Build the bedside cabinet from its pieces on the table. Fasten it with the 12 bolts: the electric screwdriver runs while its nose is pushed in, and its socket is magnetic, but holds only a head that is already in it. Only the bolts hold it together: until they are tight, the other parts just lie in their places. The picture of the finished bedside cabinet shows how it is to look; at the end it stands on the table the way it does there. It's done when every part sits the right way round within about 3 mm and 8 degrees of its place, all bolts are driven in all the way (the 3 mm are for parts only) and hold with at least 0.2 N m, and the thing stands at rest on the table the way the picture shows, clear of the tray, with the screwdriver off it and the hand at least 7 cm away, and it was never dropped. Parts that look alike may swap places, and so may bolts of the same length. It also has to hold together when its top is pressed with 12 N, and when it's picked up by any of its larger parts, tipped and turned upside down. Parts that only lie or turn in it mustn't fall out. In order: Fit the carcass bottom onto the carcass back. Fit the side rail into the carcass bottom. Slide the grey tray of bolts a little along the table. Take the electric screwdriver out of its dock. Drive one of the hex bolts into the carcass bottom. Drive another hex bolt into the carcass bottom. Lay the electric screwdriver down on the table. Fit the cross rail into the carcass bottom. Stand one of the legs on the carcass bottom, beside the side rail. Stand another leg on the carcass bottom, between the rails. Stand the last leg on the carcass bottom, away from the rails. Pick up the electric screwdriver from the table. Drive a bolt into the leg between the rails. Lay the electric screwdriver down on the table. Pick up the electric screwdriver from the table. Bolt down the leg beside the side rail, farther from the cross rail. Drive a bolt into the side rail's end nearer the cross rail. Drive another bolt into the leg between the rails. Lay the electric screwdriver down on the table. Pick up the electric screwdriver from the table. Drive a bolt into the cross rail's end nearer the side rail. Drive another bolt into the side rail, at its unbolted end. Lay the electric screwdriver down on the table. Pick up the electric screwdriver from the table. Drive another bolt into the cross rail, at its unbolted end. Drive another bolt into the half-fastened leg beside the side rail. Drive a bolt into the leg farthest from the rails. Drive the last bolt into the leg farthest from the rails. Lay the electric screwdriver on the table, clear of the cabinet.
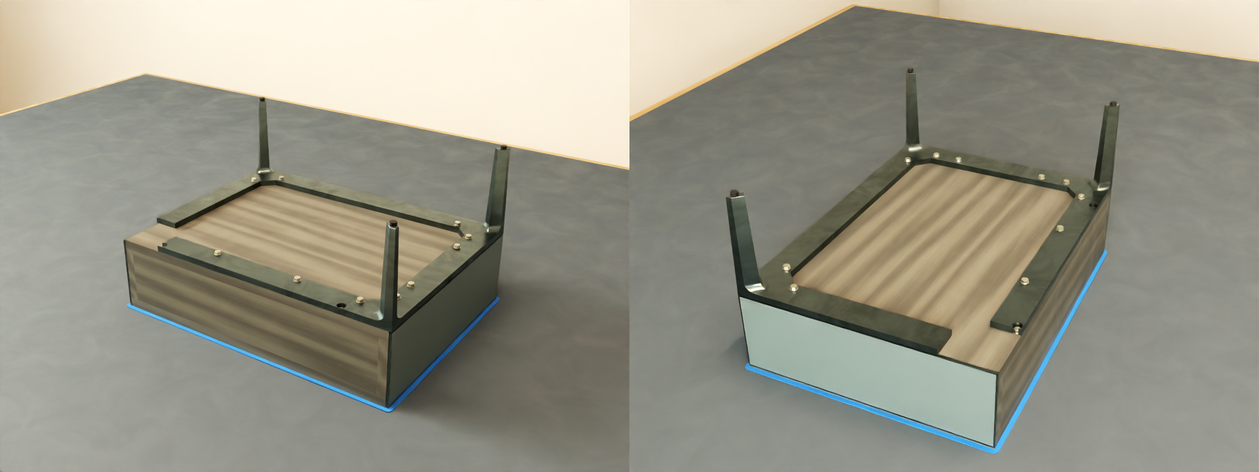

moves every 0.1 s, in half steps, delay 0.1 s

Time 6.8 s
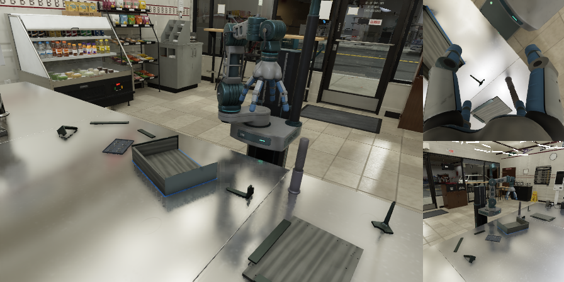C525 R556575512500600500583500444160t500407658i593500658m500593658r407500658e529519576

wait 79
R499502494500502500500
R498506479499504498500
R497512457498508496500
R494518434500514496500
R488524417499518494500
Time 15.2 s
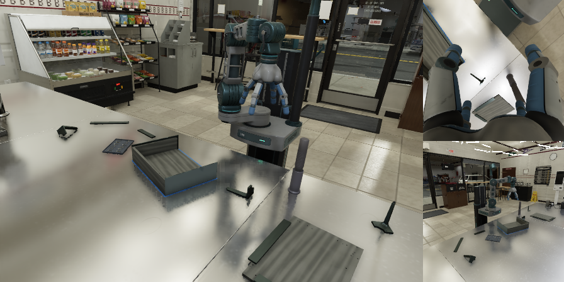C525 R556577505502600500580499440160t500407658i593500658m500593658r407500658e530519573

R481530400496522493500
R472536389496524493500e515510421
R461544381494526492500
R452552376494530492500e506518412
R440556383492532493500
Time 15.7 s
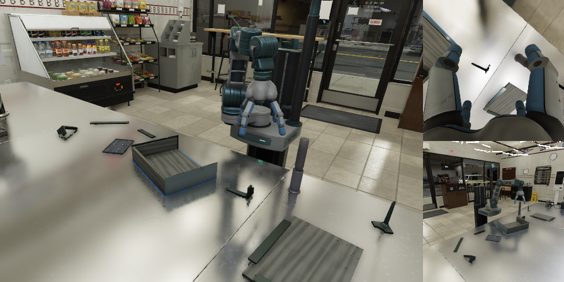C525 R546589474509600497563492423160t500407658i593500658m500593658r407500658e533523546

R434558390492530493500e493526419
R429560401493528495500
R429558415491526496500e486530436
R431554429491526496500
R441548444492522497500e486524458
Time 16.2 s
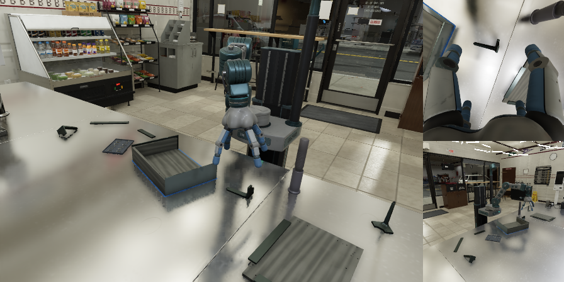C525 R528605449513598489541484410160t500407658i593500658m500593658r407500658e529531526

R450540458493516499500
R463528471496512500500
R478514487497508499500
R491504496
R499500498
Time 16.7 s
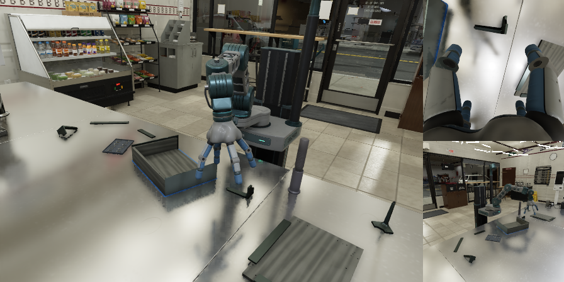C525 R520612443514598485532481407160t500407658i593500658m500593658r407500658e526535521

hold
hold
hold
R500496500e507490501
R500484500e507478501
R500466500e503464501
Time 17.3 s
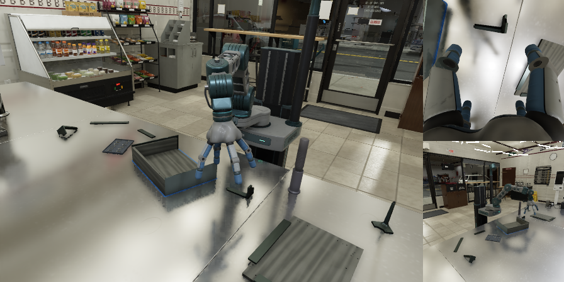C525 R520611443513598485531481407160t500407658i593500658m500593658r407500658e526535521

R498452501e501452502
R498446501e501444502
R502444499e501440502
R500448500e498442501
R500456500e496448500
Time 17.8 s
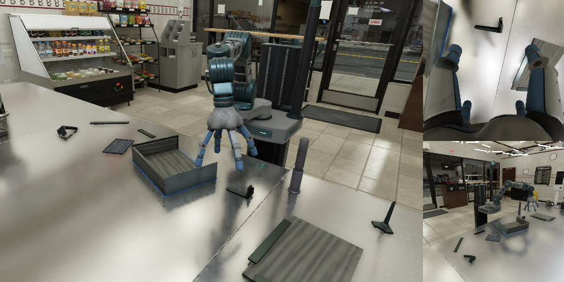C525 R520599443513598484532481407160t500407658i593500658m500593658r407500658e527523521

R500472500e496462500
R500488500
hold
hold
hold
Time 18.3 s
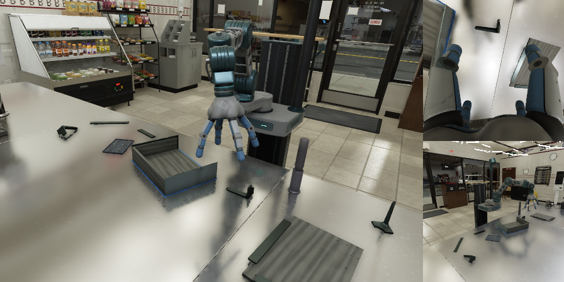C525 R520593443513598485532481407160t500407658i593500658m500593658r407500658e527515521

hold
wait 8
R498500505500502500500
R496502515500504500500t500505500i496500500m500496500r504500500
R492502529502506499500t500512500i488500500m500488500r512500500
R489502541504508498500t500512500
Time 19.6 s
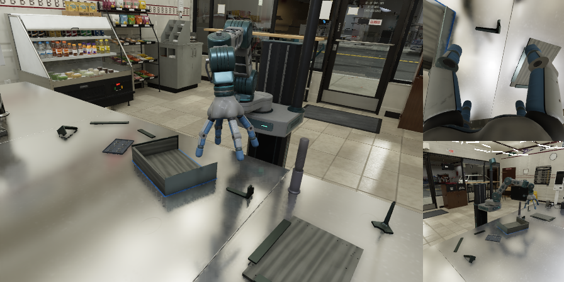C525 R519593445513598485530481406160t500410658i591500658m500591658r409500658e526514524

R486504556504512498500t500511499i489500499m500489499r511500499
R485504568505514497500t500511500i489500500m500489500r511500500
R481504574505514497500t500511500i489500500m500489500r511500500
R478506573505514497500t500512500i488500500m500488500r512500500
R481504565505514497500t500511500i489500500m500489500r511500500
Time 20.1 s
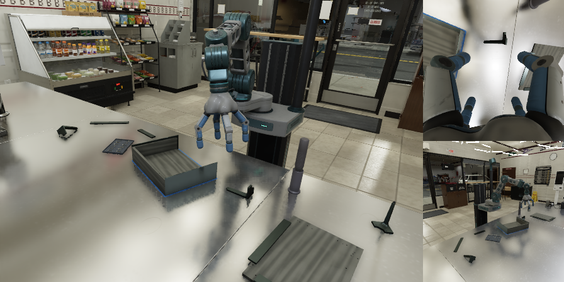C525 R516594460513598486520484403127t500428658i574500658m500574658r426500658e526508534

R486502554505512497500t500512500i489500500m500489500r511500500
R491502536506508499500t500512500i489500500m500489500r511500500
R494502523t500512500i489500500m500489500r511500500
R496500511502502499500t500512500i488500500m500488500r512500500
Rt500512500i488500500m500488500r512500500
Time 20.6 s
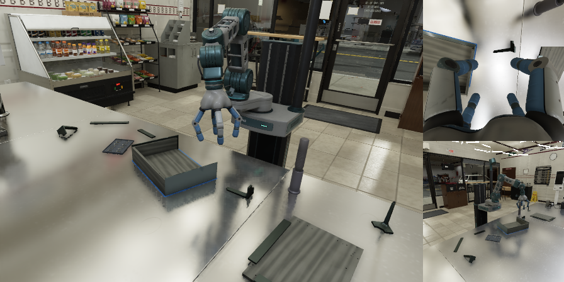C525 R513595472514598488510487401092t500446658i558500658m500558658r442500658e525505543

Rt500512500i488500500m500488500r512500500
Rt500511500i488500500m500488500r512500500
Rt500506500i487500500m500487500r513500500
Rt500503499i496500499m500496499r504500499 B499500498
R495500503t500511496i485500495m500485495r515500495 B496500492
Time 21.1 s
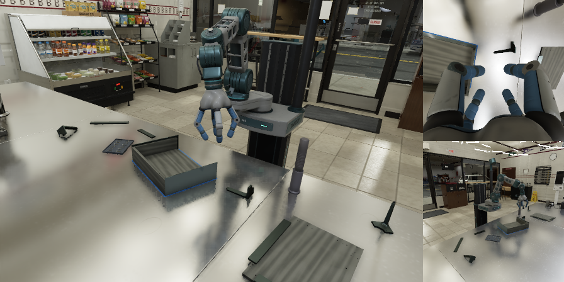C525 R512594473514598489510487401057t500464658i540500658m500540658r460500658e525505543

R484500508500502500500t500518493i475500490m500475490r525500490 B492500483
R470500517500506500500t500517494i475500490m500475490r525500490 B487500473
R461500521500508500500t500492504i507500504m500507504r493500504 B483501463
R461498524500510500500 B479501455
R465498524500508500500i517500507m500517507r483500507 B475501448
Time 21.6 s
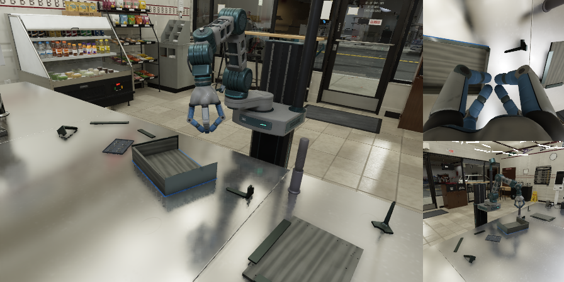C525 R497595488512598487496487401029t500474655i522500653m500522653r478500653e520505558

R471498523500506500500t500495501 B471502442
R473498522500506500500 B468502435
R476500523498506501500 B466502431
R482500518498506501500 B464502428
R487500518500506500500 B462503423
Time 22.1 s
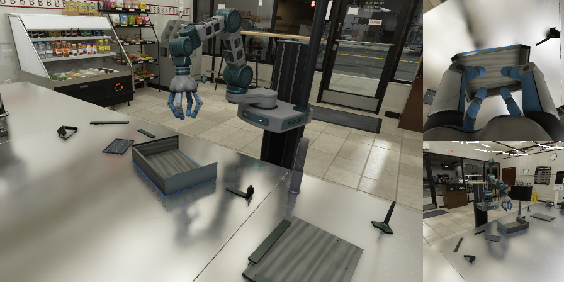C525 R478595526508598484470487406050t500465658i534500657m500534657r466500657e520504584

R488500517 B461503421
R492500515500502500500 B461503421
B461503422
B461503423
R501498497 B463503426
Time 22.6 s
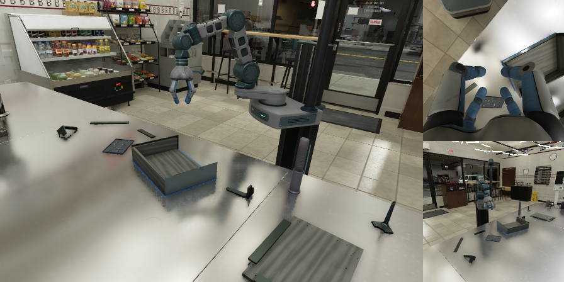C525 R471595579503598482440487421050t500465658i534500657m500534657r466500657e529504619

R502498490 B465502429
R503500483500498500500 B467502434
R505502478500496500500 B470502439
R505500478500496500500 B473502445
R504500471502494499500 B477501454
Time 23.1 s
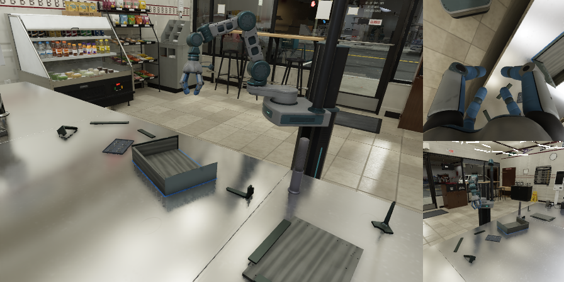C525 R482595622498598482421487440050t500465658i534500657m500534657r466500657e550504647

R505500464502492499500 B481501463
R502500459500492500500 B485501470
R501500462500494500500 B489501477
R503500461500494500500 B494501487
R503502456500492500500 B498501497
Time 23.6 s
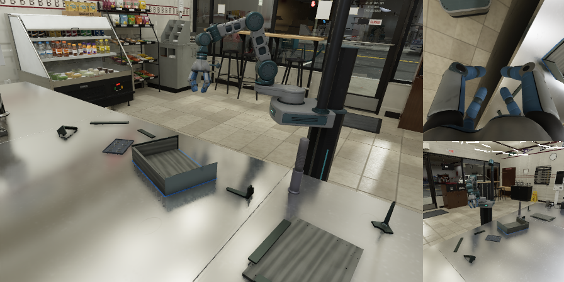C525 R490594630497598482418487445050t500465658i534500657m500534657r466500657e558505651

R503502456500492500500 B500501504
R504500462500492500500 B501501509
R505498469500494500500 B501501514
R504500471500494500500 B500501520
R505500473500494500500 B500501525
